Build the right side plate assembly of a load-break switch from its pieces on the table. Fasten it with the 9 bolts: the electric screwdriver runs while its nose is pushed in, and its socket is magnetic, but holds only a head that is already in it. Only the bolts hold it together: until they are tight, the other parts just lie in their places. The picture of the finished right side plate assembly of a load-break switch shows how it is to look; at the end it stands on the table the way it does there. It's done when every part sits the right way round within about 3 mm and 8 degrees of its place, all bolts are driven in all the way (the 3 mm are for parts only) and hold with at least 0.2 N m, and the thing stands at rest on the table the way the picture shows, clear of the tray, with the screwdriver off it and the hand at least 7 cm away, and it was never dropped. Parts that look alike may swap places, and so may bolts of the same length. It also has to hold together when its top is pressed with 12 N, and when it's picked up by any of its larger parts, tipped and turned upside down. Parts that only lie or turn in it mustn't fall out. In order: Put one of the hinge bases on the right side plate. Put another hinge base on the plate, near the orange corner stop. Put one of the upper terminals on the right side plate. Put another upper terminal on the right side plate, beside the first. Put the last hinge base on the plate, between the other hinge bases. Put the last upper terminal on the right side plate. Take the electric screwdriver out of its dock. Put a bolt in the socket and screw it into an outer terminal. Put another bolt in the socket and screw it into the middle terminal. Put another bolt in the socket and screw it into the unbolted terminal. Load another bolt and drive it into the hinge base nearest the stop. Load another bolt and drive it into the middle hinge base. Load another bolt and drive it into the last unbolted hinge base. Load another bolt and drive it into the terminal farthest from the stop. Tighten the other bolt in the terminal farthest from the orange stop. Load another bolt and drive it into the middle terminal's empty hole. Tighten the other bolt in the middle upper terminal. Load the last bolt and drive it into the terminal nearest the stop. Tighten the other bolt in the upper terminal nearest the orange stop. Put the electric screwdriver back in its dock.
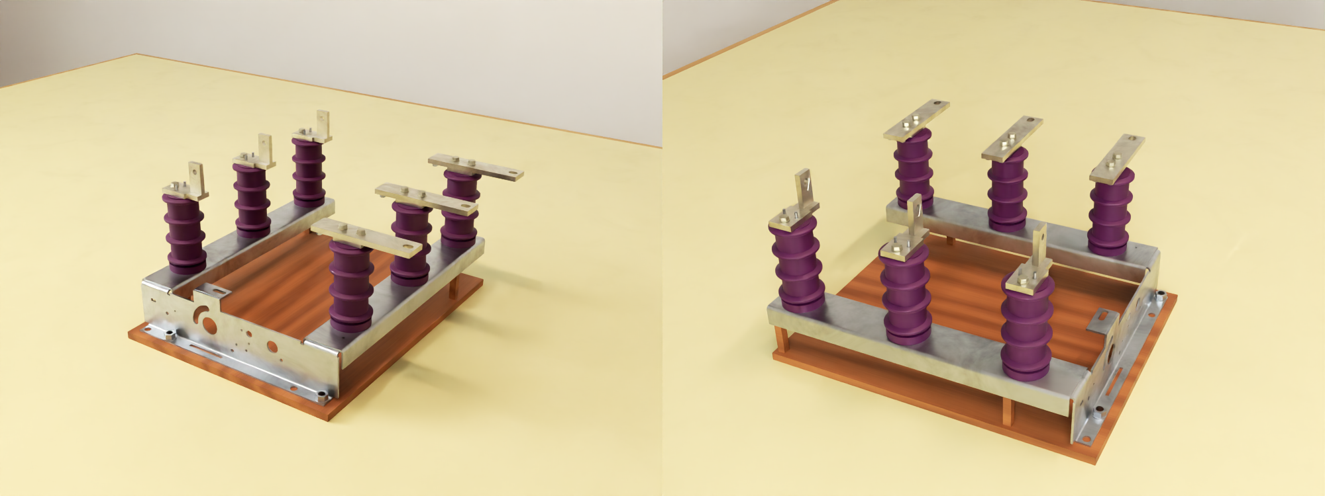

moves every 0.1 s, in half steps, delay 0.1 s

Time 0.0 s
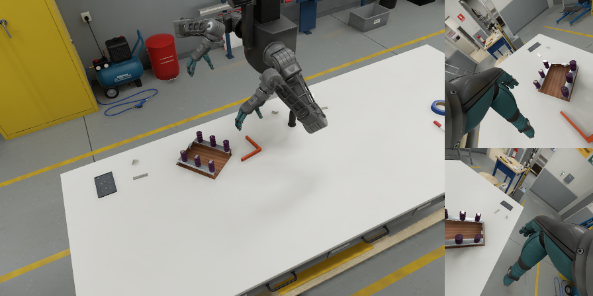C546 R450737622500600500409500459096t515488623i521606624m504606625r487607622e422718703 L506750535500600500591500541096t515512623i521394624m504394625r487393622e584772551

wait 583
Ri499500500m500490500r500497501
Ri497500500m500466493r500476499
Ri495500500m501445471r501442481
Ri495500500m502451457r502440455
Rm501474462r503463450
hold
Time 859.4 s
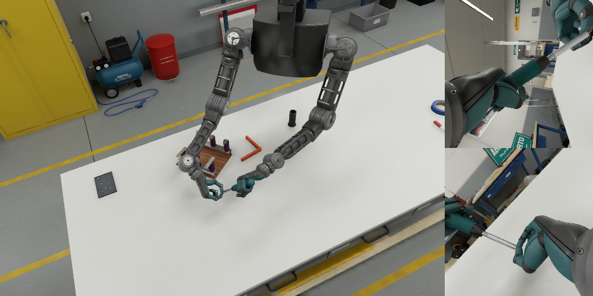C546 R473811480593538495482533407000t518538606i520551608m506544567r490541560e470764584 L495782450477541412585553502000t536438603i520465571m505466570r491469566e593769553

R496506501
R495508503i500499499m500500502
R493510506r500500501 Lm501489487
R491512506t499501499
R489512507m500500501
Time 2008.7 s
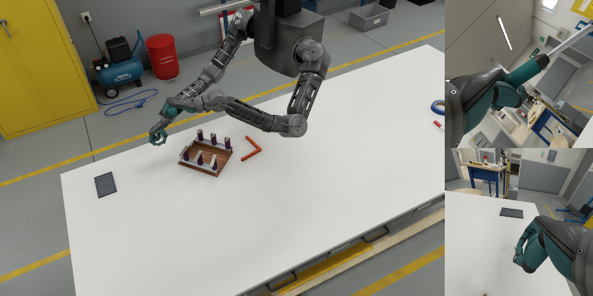C546 R388805558504591459401498486000t518539605i519552608m506544566r490542559e463764657 L423702488429561464568572490000t536437603i520464570m505466570r491468564e550740510

R497494505485486487500 L466496529503500468500
R499496504485486487500 L468518529497496472500
R501496504487488489500 L469538526494492477500
R500496502487488489500 L475560523491490482500
R500496502485486487500 L480576519491490488500r499491490
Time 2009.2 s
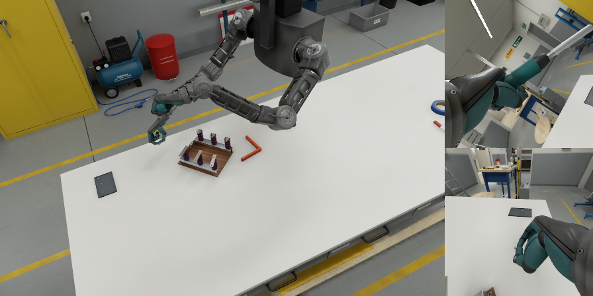C546 R389804558519584449404506474000t518539605i519552608m506544566r490542559e460763661 L415708495448576461584553491000t536437603i520464570m506466570r491468564e538729511

R499496502485486487500 L483590516492490492500
R499496502487488489500 L483592516491492496500
R500494500487488489500 L485592516489492499500
R500496500485486489500 L487592515489490499500
R499496502485486489500 L487592515489490499500
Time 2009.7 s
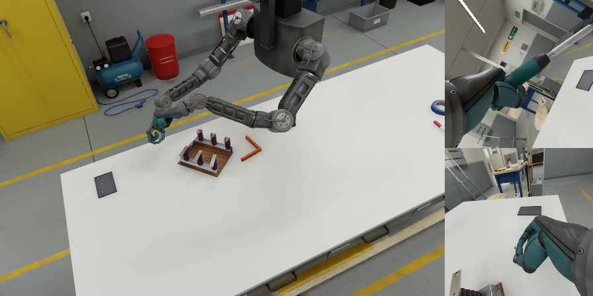C546 R389802558535573441409512461000t518539605i519552608m506544566r490542559e458761663 L411732499456574449588548493000t536437603i520464570m506466570r491468564e537738517

R499496502486488487500 L487594514488492501500m500488489
R500496500487488489500 L486594512488492501500
R500498500489490490500 L489594513486492503500
R500498500492492492500 L489586515486492503500
R500498500493494496500 L491578513490494502500e498526535
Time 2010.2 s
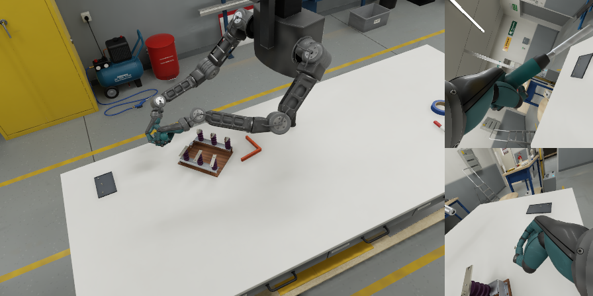C546 R390801559548562438415516450000t518539605i519552608m506544566r490542559e456759661 L407758503460566437587548495000t536437603i520464570m506466570r491468564e538750528

L492556508493496504500
L495538503495496503500
L497520503498498500500
hold
L500498498
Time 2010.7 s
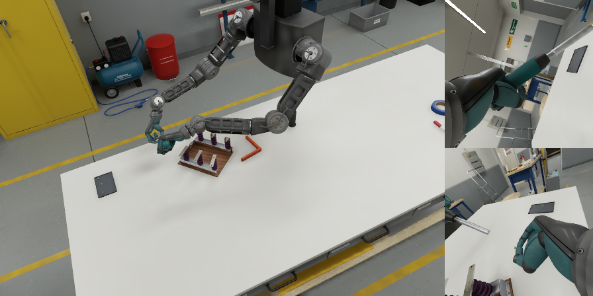C546 R390801559550560437416515448000t518539605i519552608m506544566r490542559e455758659 L406770504461561432587549494000t536437603i520464570m506466570r491468564e537755535

hold
Lr499491490
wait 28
Lm499488489
hold
hold
hold
Li502492487
hold
hold
hold
Lm500489489
hold
Li501492487
hold
hold
hold
hold
Lm501489489
hold
hold
hold
hold
hold
hold
Lm500489489
hold
hold
hold
hold
Lm499489489
hold
hold
hold
hold
hold
hold
Lm500489489
hold
hold
hold
hold
hold
Lm501489489
hold
hold
hold
hold
hold
Lm500489489
hold
hold
hold
hold
Lm499489489
hold
hold
hold
hold
L499502504
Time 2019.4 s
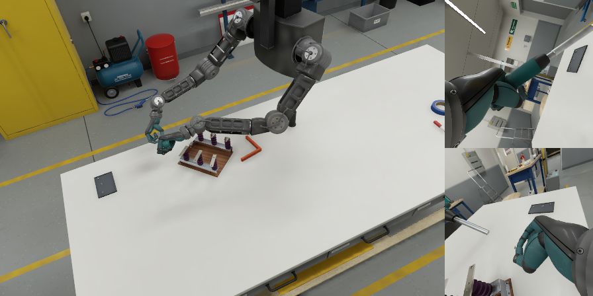C546 R390801559550560437416515448000t518539605i519552608m506544566r490542559e455758659 L406770504461561432587549494000t536437603i520464570m505466570r491468564e537755535

L499506511
L495514520502502501500
L492520525m500489489
L490524527
L489524530
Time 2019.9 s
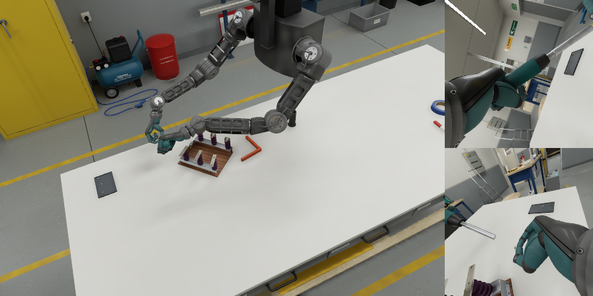C546 R390801559550560437416515448000t518539605i519552608m506544566r490542559e455758659 L405773508460561432586550494000t536437603i520464570m505466570r491468564e536756537

L490520525500500502500
L491514521
L493510514m501489488
L496506507502502500500i501491487
L499502502
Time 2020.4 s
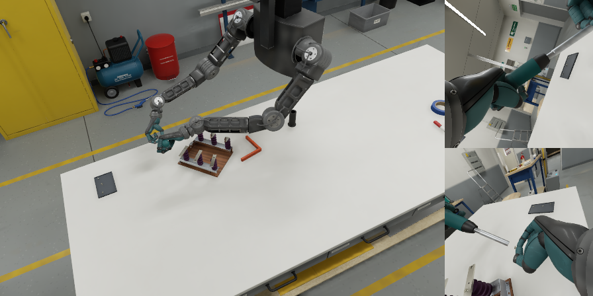C546 R390801559550560437416515448000t518539605i519552608m506544566r490542559e455758659 L402778514459561432586551494000t536437603i520464570m506466570r491468564e534757543

hold
hold
hold
hold
Lm500488489
hold
hold
hold
hold
hold
Lm499488489
hold
hold
Lr500491490
hold
hold
hold
hold
Lm500489489
Lr499491490
hold
hold
hold
Lm501489489
hold
hold
hold
hold
hold
hold
Lm500489489
hold
hold
hold
hold
Lm499489489
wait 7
Lm500489489
hold
hold
hold
Lm501489489
hold
hold
hold
hold
hold
hold
Lm500489489
hold
hold
hold
Li502492487m499489489
Rt501502499
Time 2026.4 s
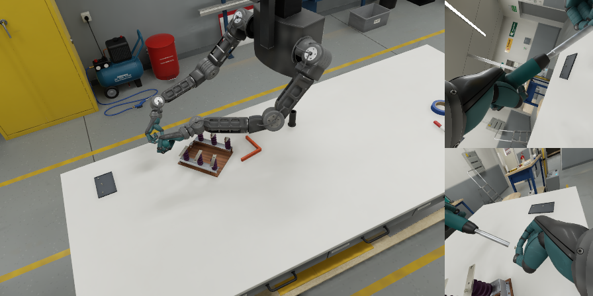C546 R390801559550560437416515448000t518539605i519552608m506544566r490542559e455758659 L402778514459561432586551493000t536437603i520464570m506466570r491468564e534757543

hold
hold
hold
hold
hold
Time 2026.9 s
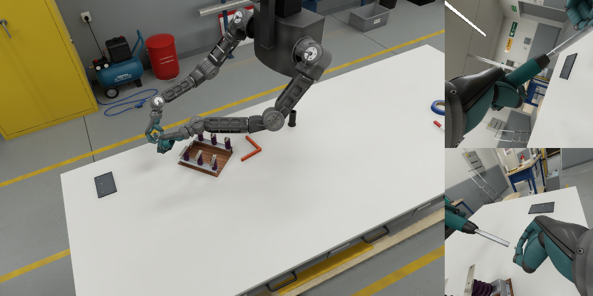C546 R390801559550560437416515448000t518539605i519552608m506544566r490542559e455758659 L402778514459561432586551493000t536437603i520464570m505466570r491468564e534757543

Li501492487m500489489
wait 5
L498500500
L497504503m501489489
L494510508500502502500
L492510510499502504500
R498498500 L494506508
L497502503500502502500
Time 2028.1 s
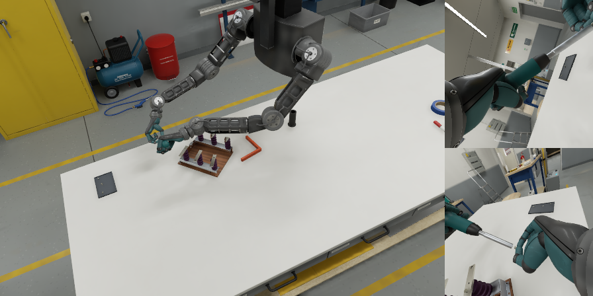C546 R390801559550560437416515448000t518539605i519552608m506544566r490542559e455758659 L401780515457560432585552492000t536437603i520464570m506466570r491468564e533757544

L498500500r499491490
L499502502502500500500m500489489
hold
R500498500 L499498502
L499496502
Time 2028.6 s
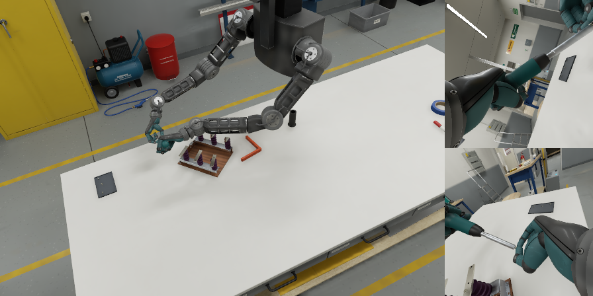C546 R390801559550560437416515448000t518539605i519552608m506544566r490542559e455758659 L401781516456559432585552491000t536437603i520464570m506466570r491468564e533757545

Lm499489489
hold
L499498502
hold
L500500502
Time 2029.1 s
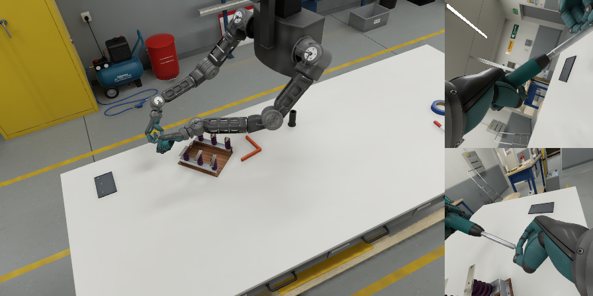C546 R390801559550560437416515448000t518539605i519552608m506544566r490542559e455758660 L401781516456560433585552491000t536437603i520464570m505466570r491468564e533757545

L498502500
hold
Lm500489489
L498500500
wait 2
L501500504m501489489
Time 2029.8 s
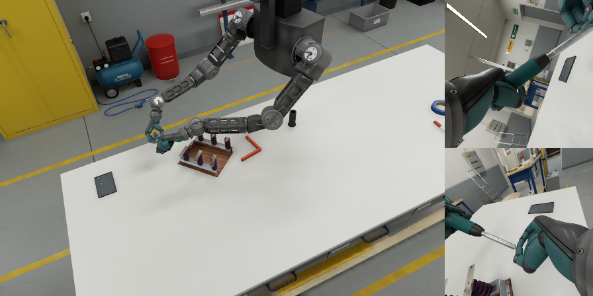C546 R390801559550560437416515448000t518539605i519552608m506544566r490542559e455758660 L400781516456560433585552491000t536437603i520464570m505466570r491468564e533757545

Li501491487
L500500502
hold
hold
hold
hold
hold
Lm500489489
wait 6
Lm499489489
hold
hold
hold
hold
hold
Lm500489489
hold
hold
Lm501489489r500491490
hold
hold
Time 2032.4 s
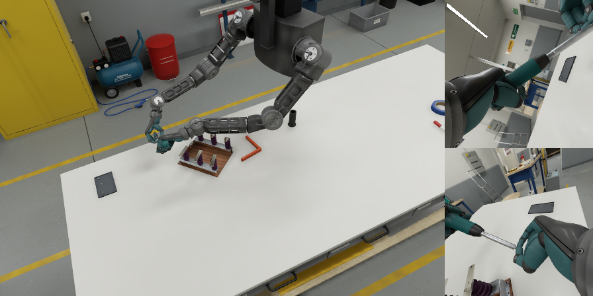C546 R390801559550560437416515448000t518539605i519552608m506544566r490542559e455758660 L401781516456560433585553491000t536437603i520464570m506466570r491468564e533757545

hold
Li502491488
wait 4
Lm499489489
hold
Li501492487
hold
hold
Lr499491489
hold
hold
L498498500500500500500m500489489
L496498501497504505500
L496496501496506509500
L496496499495508512500r499491490
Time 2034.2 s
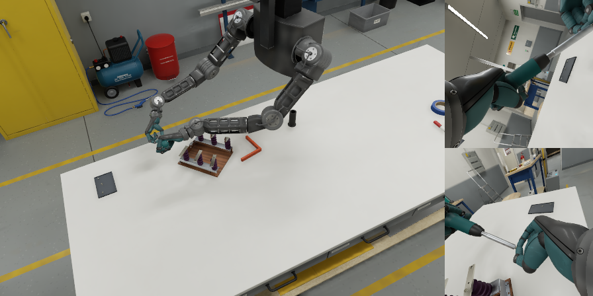C546 R390801559550560437416515448000t518539605i519552608m506544566r490542559e455758660 L400781517454558433584554490000t536437603i520464570m505466570r491468563e533757545

L492492500493512514500
L490492500494514516500e503498489
L490492502494514516500
Lm501489489
L500498502
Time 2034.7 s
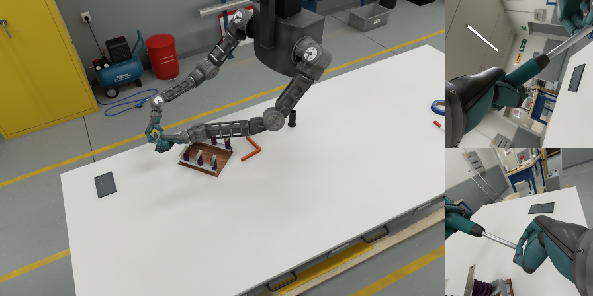C546 R390801559550560437416515448000t518539605i519552608m506544566r490542559e455758660 L398779517440547435574563477000t536437603i520464570m505466570r491468564e534758543

L504502499506490490500
L507506496511480479500
L510508498514478474500
L510508500514478474500e483484496
L510506500514478472500m500489489e475474490
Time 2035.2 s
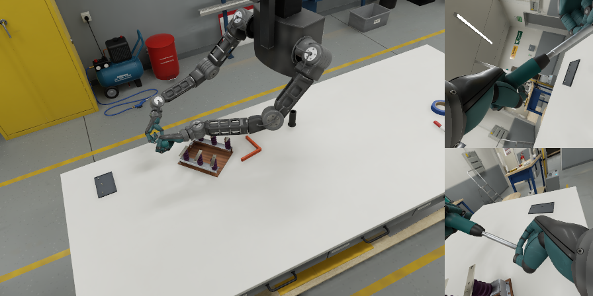C546 R390801559550560437416515448000t518539605i519552608m506544566r490542559e455758660 L400780517452557433583555488000t536437603i520464570m506466570r491468564e533758545

L511504501512478472500e472472495
L509502504510484481500
L507502504504492491500m499489489e490488494
L499498502497502505500e503492481
L491496498494512516500
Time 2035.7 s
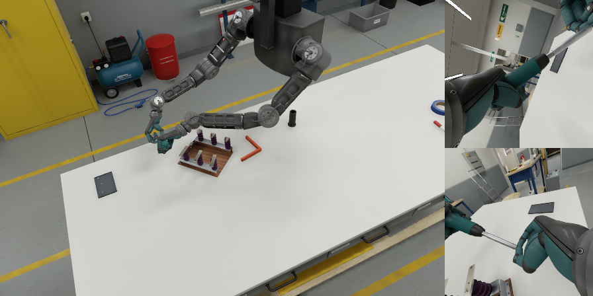C546 R390801559550560437416515448000t518539605i519552608m506544566r490542559e455758660 L403782517475570433592539506000t536437603i520464570m506466570r491468564e529753543

L493498498495512512500
hold
hold
hold
L500498500500500500500
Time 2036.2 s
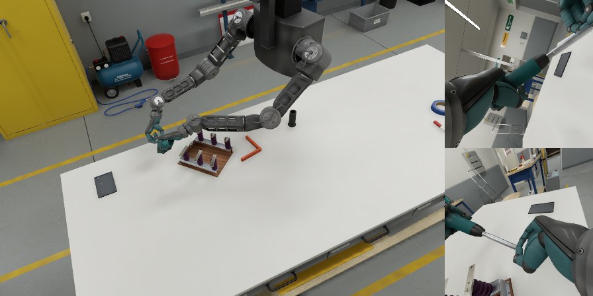C546 R390801559550560437416515448000t518539605i519552608m506544566r490542559e455758660 L402782517465565432589546499000t536437603i520464570m505466569r491468564e531753541

hold
L498500500
hold
hold
L500498500i501491488
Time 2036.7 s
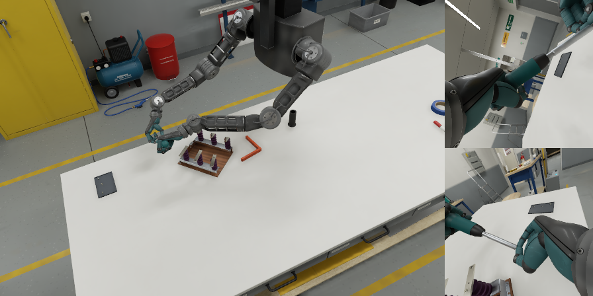C546 R390801559550560437416515448000t518539605i519552608m506544566r490542559e455758660 L402782517465565433589546499000t536437603i520464570m505466569r491468564e530753541

hold
Lm500488489r500491490
hold
hold
hold
hold
hold
hold
Lr499491490
hold
hold
hold
hold
hold
Li501492487
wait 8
Ri501497499
hold
hold
Ri500497498
hold
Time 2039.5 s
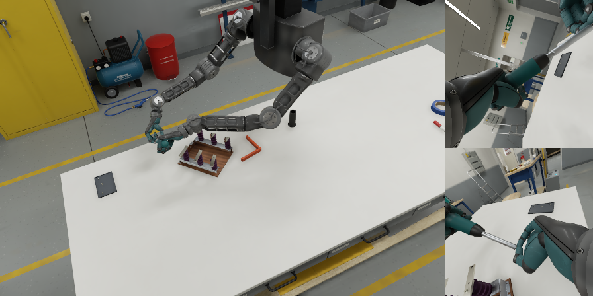C546 R390801559550560437416515448000t518539606i520552608m506544566r490542559e455758660 L402782517465565433589546499000t536437603i520464570m505466570r491468564e531753541

R498500500i500498498m500500501
R499502502t501502499
R497504505i500498499m500499502r500500501
R496506507t500501499
R494506510
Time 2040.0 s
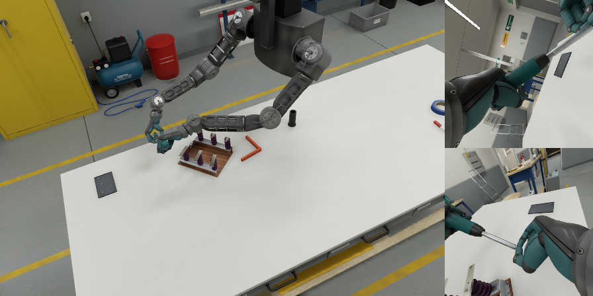C546 R390801559550560437416515448000t518539606i519552608m506544567r490542560e455758660 L402782517465565432589546499000t536437603i520464570m505466570r491468564e531753541

R494508510i500498499m500500501r500499501
R495510512t499501500
R496512509i500499499m500500501r500500501 Lm501488489
R498508507
Rm500500501r500500501
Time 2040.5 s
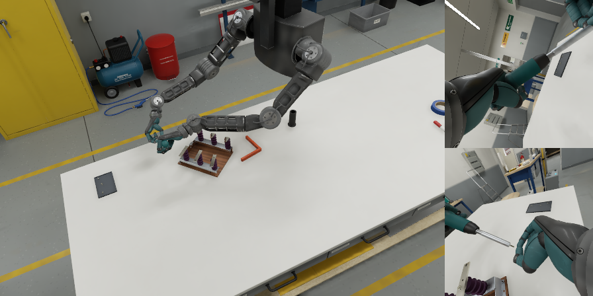C546 R389804562550560437416515448000t518539605i519551608m507543569r490541561e455759660 L402782517465565432589546498000t536437603i520464570m506466570r491468564e530753541

hold
Lm500488489
hold
hold
Lm499488489
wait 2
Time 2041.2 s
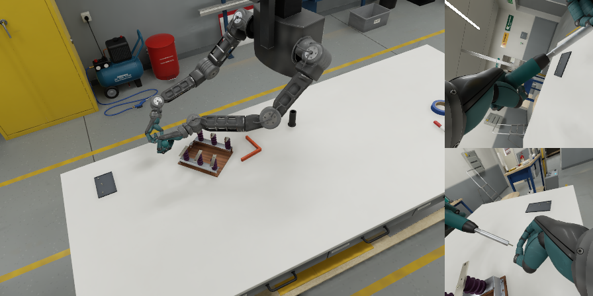C546 R389804562550560437416515448000t517539605i519551608m507543569r490541562e455759660 L402782517465565432589546498000t536437603i520464570m506466570r491468564e530753541

hold
hold
hold
hold
hold
Li502492487
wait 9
Li501492487
hold
Lm500488489
hold
hold
hold
hold
hold
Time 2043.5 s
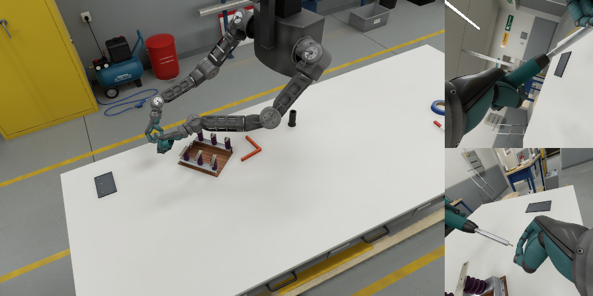C546 R389804562550560437416515448000t517539605i519551608m507543569r490541562e455759660 L402782517465565432589546498000t536437603i520464570m505466570r491468564e530753541

hold
hold
hold
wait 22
Lm500488490
hold
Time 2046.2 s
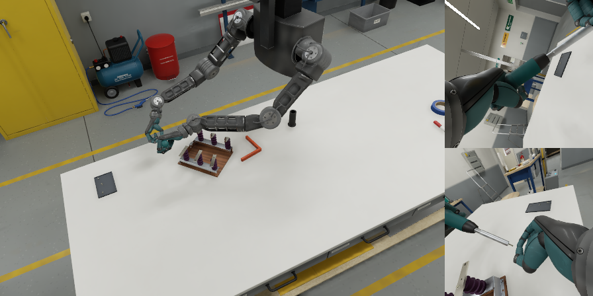C546 R389804562550560437416515448000t517539605i519551608m507543569r490541562e455759660 L402782517465565432589546498000t536437603i520464570m506465570r491468564e530753541

hold
hold
hold
hold
hold
Li501491487
Lm500489489
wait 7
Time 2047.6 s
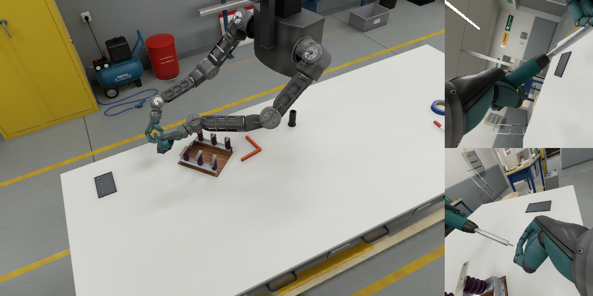C546 R389804562550560437416515448000t517539605i519551608m507543569r490541562e455759660 L402782517465565432589546498000t536437603i520464570m506465570r491468564e530753541

hold
hold
hold
hold
hold
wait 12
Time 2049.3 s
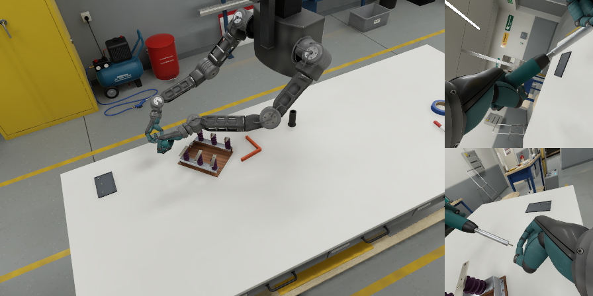C546 R389804562550560437416515448000t517539605i519551608m507543569r490541562e455759660 L402782517465565432589546498000t536437603i520464570m506465570r491468564e530753541

hold
L501494496
L505488495500500500500
L512482499496502501500
L519476510490506500500
L525470527484512500500
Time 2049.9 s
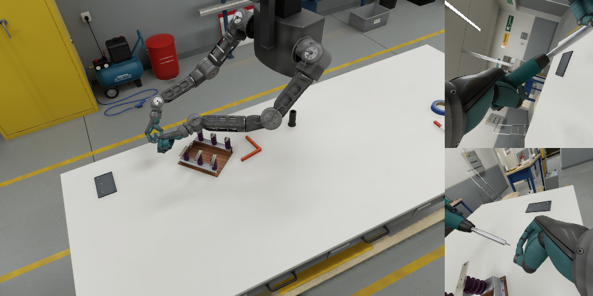C546 R389804562550560437416515448000t517539605i519551608m507543569r490541562e455759660 L403780516465563431589546497000t536437603i520464570m506465570r491468564e532754539

L529468542477514499500
L530468556473516500500e534512479
L532466564471518501500
L533464568471518499500
L533464568470518497500
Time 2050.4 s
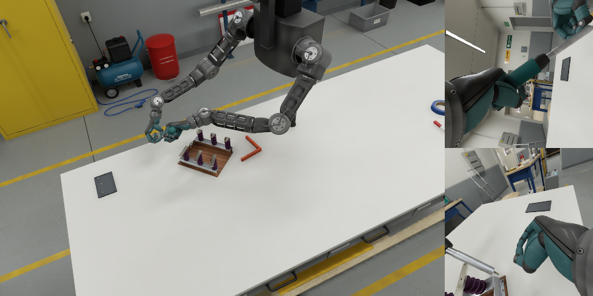C546 R389804562550560437416515448000t517539605i519551608m507543569r490541562e455758660 L411771528454546424586543474000t536437603i520464570m506465570r491468564e541758534

L531464569470518497500m499489489
L533464568470516495500e514496480
L534464570470518495500
L534462570470518495500
L534460572469518493500
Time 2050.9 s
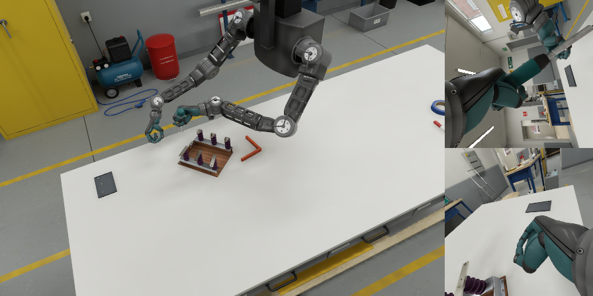C546 R389804562550560437416515448000t517539605i519551608m507543569r490541562e455759660 L420760547442525422581529449000t536437603i520464570m505465569r491468564e547758529

L534460572469516491500
L534462570471516491500m500489489e492480483
L532468564475514492500
L525484552480512493500
L518504539484510494500
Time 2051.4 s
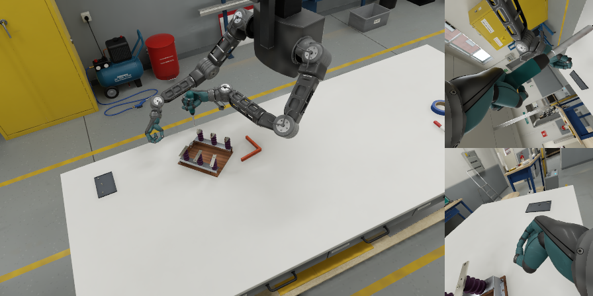C546 R389804562550560437416515448000t517539605i519551608m507543569r490541562e455758660 L429750566431507428573506432000t536437603i520464570m505465569r491468564e546754525

L510518524491504496500
L505524511497502497500
L501522506
L500516500
hold
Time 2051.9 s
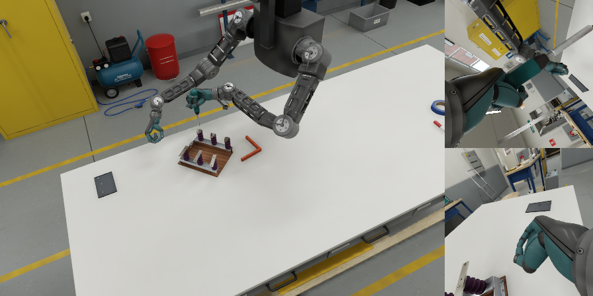C546 R389804562550560437416515448000t517539605i519551608m507543569r490541562e455758660 L432754573428504431569498428000t536437603i520464570m505465569r491468564e547755525

hold
hold
Lm500489489
L500500500
hold
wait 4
